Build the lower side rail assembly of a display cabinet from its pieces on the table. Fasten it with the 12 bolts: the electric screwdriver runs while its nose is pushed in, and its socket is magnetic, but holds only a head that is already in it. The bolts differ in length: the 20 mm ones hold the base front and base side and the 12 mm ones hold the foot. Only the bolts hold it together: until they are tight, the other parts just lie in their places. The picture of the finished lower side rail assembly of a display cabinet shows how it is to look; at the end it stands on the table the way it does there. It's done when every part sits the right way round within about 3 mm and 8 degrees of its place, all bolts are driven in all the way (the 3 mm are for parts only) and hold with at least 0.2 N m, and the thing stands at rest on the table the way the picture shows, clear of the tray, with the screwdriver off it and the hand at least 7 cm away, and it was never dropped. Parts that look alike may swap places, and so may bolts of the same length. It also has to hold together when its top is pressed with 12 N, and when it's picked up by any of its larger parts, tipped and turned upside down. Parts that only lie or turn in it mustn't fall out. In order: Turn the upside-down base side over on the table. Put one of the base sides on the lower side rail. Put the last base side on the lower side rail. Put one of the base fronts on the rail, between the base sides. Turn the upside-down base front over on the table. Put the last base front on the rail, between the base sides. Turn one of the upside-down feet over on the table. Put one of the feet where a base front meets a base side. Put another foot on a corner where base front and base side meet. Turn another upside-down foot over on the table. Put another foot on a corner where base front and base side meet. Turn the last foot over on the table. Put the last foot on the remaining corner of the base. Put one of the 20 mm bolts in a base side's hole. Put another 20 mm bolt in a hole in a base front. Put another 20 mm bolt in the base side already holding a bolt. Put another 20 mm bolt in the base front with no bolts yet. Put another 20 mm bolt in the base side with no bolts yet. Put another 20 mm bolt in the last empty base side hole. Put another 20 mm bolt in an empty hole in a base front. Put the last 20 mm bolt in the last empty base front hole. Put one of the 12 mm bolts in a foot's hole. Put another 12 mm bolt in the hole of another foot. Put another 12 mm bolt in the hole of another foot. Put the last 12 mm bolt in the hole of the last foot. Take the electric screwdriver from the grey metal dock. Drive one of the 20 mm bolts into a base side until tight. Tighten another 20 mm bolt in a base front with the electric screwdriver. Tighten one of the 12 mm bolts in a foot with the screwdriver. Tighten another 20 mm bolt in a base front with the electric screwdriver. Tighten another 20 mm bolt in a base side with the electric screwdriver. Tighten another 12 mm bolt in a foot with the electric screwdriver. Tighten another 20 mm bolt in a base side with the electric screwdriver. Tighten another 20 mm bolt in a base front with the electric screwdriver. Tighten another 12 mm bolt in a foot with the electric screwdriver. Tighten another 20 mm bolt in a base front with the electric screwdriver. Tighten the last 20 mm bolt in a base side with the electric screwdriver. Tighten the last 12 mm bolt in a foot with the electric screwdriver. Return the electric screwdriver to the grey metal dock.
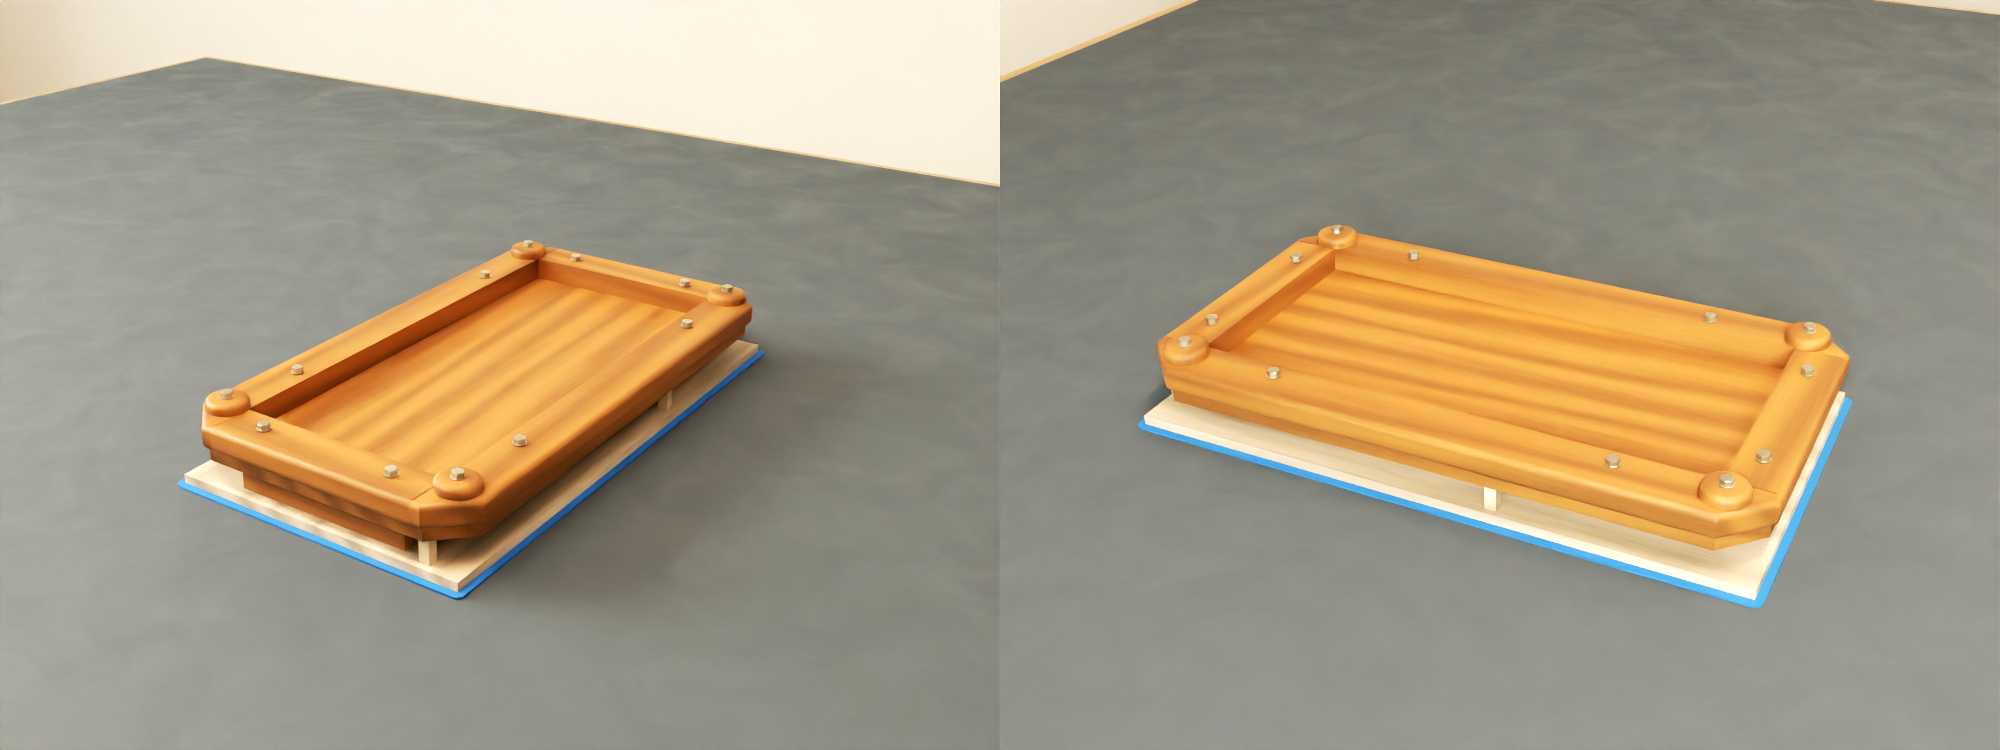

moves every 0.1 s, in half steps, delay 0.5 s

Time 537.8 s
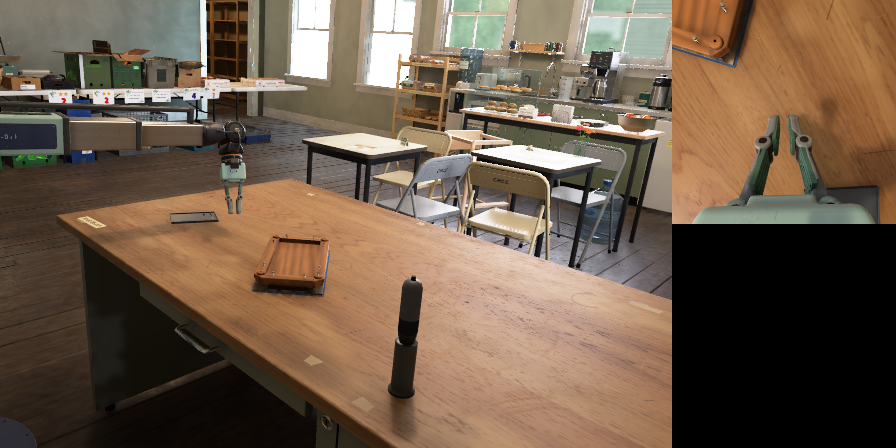C518 R429625656513591460405501470011e402572665

R418530609482508497500
R426534602484508498500
R438536588487508498500
R457536565
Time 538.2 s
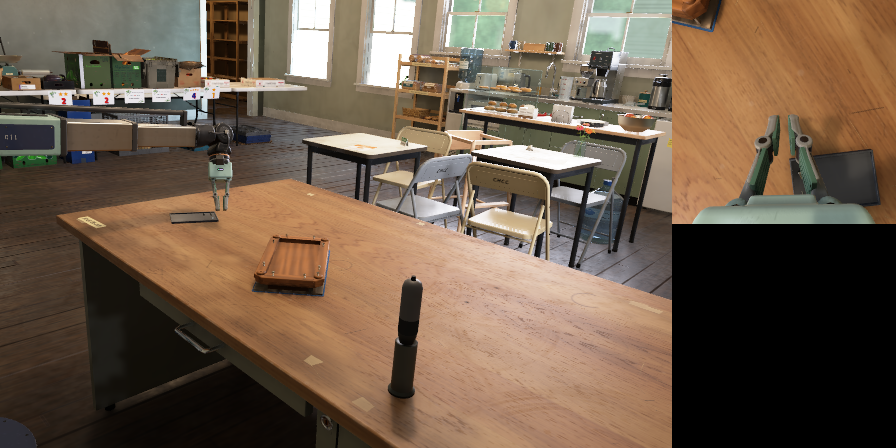C518 R414629676513585450403500475011e392578686

R473530538496504499500
R487518518497502500500
R495508507
hold
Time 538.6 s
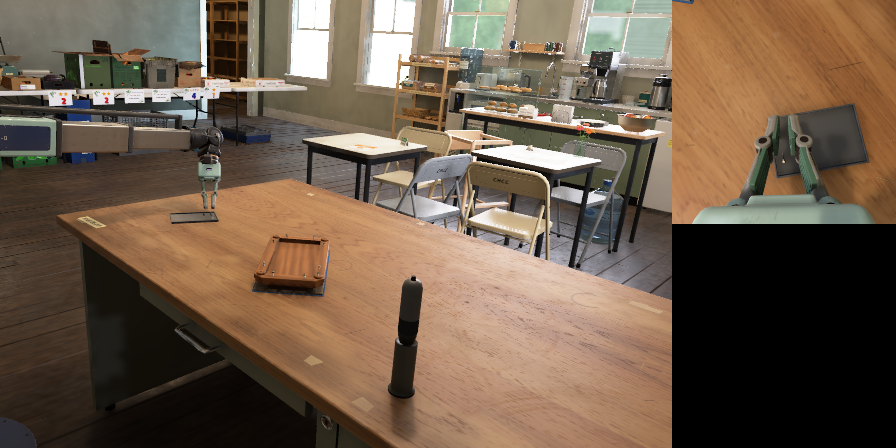C518 R403633691512581442402500479011e382585706

hold
hold
hold
hold
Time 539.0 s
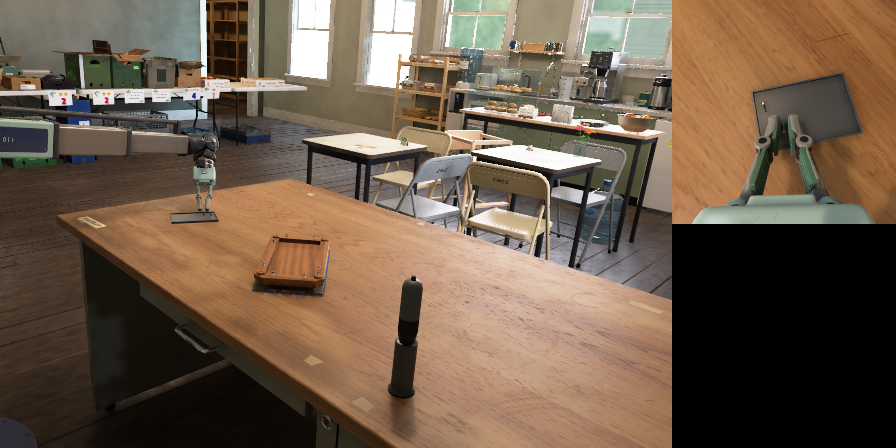C518 R398637698511579439402499481011e380589712

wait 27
R500500500500498500500
R501502498500494500500
R501506498500490500500
R501510498500486500500
R500512500500488500500
R500512500
R500510500500494500500
R498508499500494500500
